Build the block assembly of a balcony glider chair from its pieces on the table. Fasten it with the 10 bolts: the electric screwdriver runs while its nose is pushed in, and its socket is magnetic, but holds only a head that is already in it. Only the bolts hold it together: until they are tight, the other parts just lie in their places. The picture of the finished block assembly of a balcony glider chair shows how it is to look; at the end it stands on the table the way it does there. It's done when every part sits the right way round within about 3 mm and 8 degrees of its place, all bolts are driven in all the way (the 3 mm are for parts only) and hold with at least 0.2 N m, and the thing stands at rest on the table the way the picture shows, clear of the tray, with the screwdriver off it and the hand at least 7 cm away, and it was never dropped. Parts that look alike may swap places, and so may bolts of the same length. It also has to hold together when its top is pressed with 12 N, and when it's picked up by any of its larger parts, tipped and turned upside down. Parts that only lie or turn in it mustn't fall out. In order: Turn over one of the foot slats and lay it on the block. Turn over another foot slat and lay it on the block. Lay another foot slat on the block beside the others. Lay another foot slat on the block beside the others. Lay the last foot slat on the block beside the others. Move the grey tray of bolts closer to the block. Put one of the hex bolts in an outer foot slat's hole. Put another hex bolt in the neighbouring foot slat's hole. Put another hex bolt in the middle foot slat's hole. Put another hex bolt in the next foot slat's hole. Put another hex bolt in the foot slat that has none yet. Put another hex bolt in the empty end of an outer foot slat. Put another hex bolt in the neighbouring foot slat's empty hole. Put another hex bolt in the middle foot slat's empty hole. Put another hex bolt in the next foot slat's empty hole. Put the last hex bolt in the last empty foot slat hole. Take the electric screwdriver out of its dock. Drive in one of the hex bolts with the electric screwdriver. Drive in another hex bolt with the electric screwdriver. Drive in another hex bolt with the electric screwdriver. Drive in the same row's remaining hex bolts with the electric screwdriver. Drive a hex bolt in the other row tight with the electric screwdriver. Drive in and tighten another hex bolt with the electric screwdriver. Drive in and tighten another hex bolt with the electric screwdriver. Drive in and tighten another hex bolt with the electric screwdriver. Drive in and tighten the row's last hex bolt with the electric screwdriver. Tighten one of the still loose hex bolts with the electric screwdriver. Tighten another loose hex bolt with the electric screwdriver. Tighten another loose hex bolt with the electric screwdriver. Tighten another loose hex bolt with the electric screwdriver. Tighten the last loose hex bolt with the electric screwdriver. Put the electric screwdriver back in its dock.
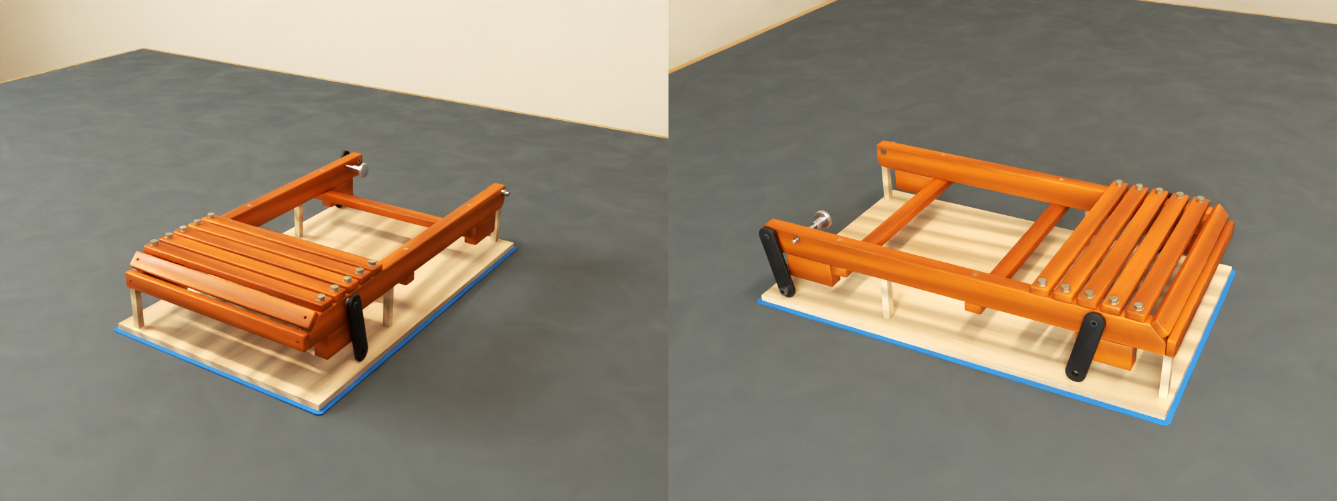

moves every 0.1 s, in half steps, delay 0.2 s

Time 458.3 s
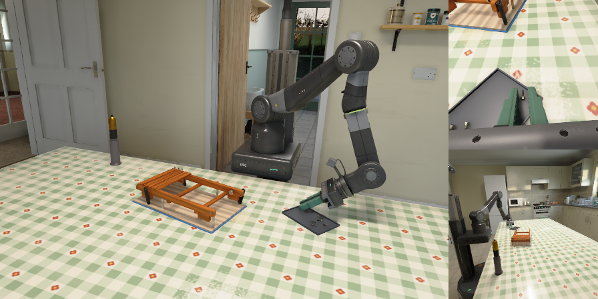C518 R566624485422559521526499597007e603506511

R498502502
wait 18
R498498502
R498486502
R494468501496504498500
R487452505490510497500
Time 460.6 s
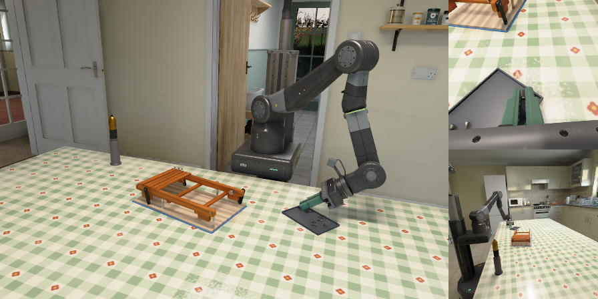C518 R566623485422559521526499597006e602506512

R477450509484518496500
R466460512480524498500
R462470514476528499500
R462474516476528501500
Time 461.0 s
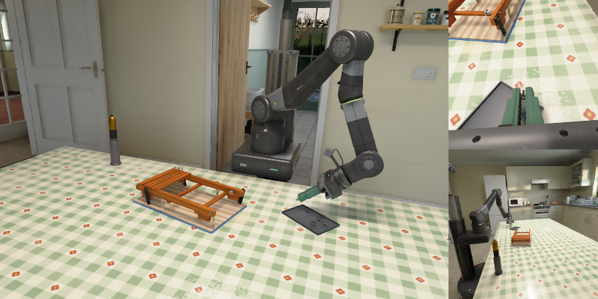C518 R563614486426563523535507594006e595496515

R462474516476528501500
R462478516475528503500
R462480514475528503500
R462482514475528503500
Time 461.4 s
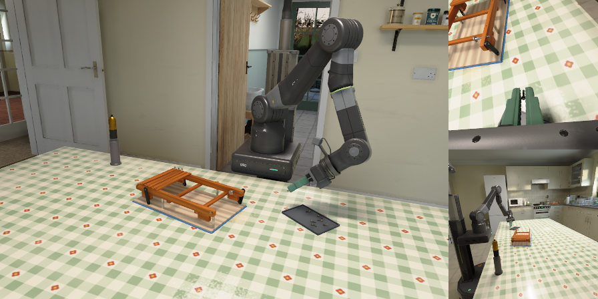C518 R556609489430566526551521583006e589490517

R460484516475530503500
R460484514475530503500
R462486512477530503500
R462488512477530503500
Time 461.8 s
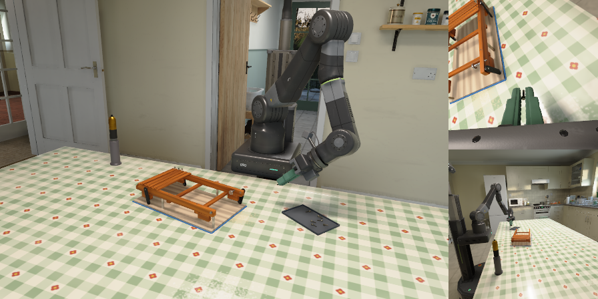C518 R546605492435570529568538562006e580484520

R462490514477530503500
R460490514477528503500
R461490510477528503500
R461488510477530505500
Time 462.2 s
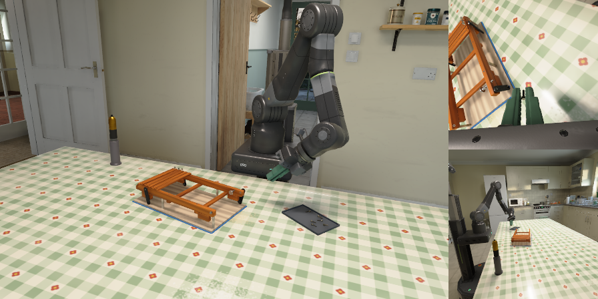C518 R539603494439573531578548541006e574481521

R461490510477532505500
R461490510479530506500
R462490512479530504500
R462490512479530506500
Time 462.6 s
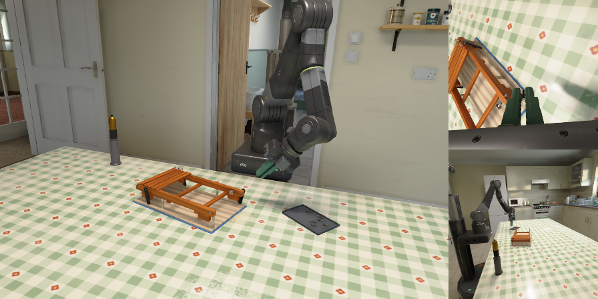C518 R531601496443576532582555514006e567477523

R462490512479532506500
R462490512479532506500
R462492514479530506500
R462492516479530506500
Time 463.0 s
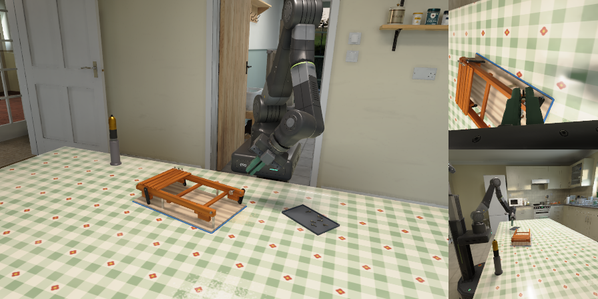C518 R523599498448579533580559487006e560475525

R462494516481532506500
R464494514481532506500
R464494514481532506500
R464492516481532506500
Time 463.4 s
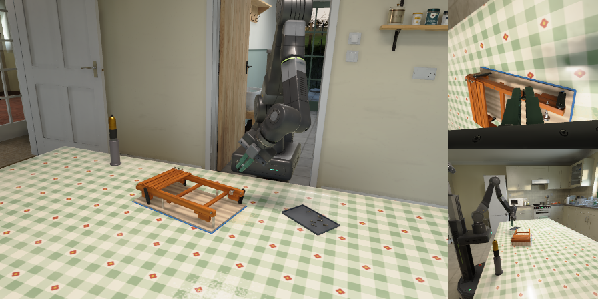C518 R514597501452582532571558460006e554472528

R466492518481532508500
R466492518481532508500
R464494516481532506500
R462494516481532506500
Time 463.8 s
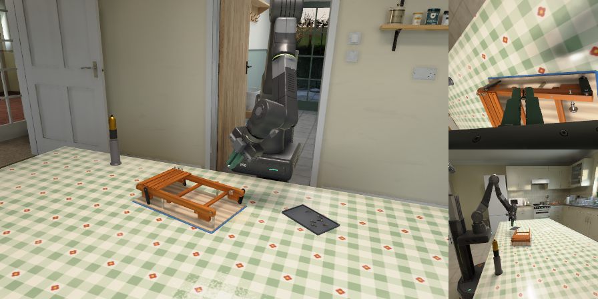C518 R506596505456584532553553434006e547469532

R464494518481532508500
R466494516481532508500
R464494514483532506500
R464494514483532506500
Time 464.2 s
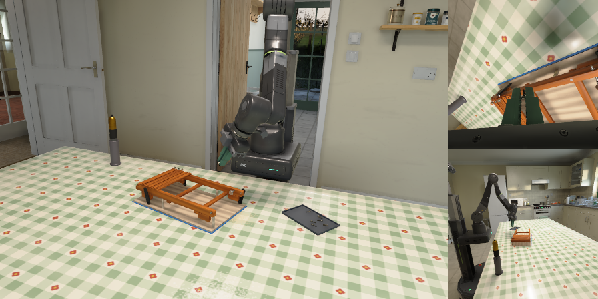C518 R498595508459586530532544416006e542468536

R464496514483532506500
R464498514483532508500
R462500512483534508500
R464500512483534508500
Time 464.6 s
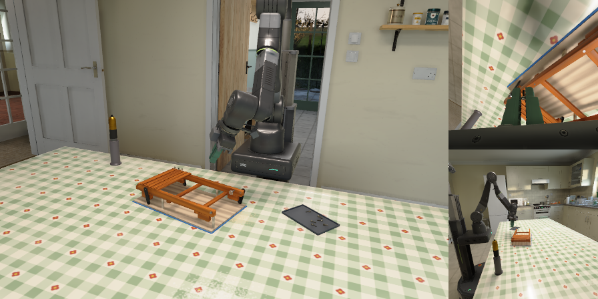C518 R490594511463588529509534406006e537467538

R464502514483532508500
R464502514483532506500
R464504514483532506500
R464506512483534508500
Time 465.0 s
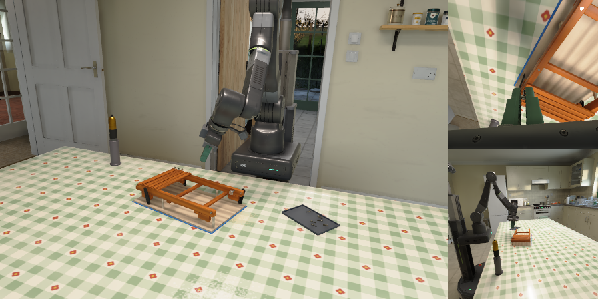C518 R484595513464589527486523404006e534467540

R464508514485534508500
R464508512485532508500
R467514510487530509500
R475530507489524507500
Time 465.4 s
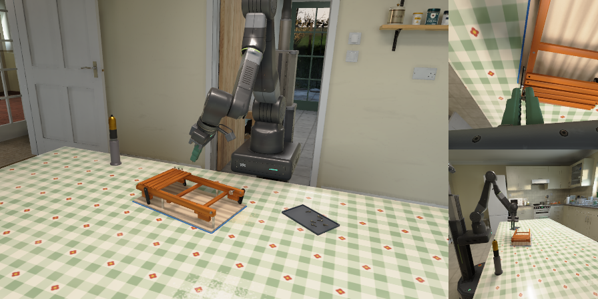C518 R476596516466591525462511408006e528467540

R483540504493514505500
R494534501
R500520500498502500500
R502510502
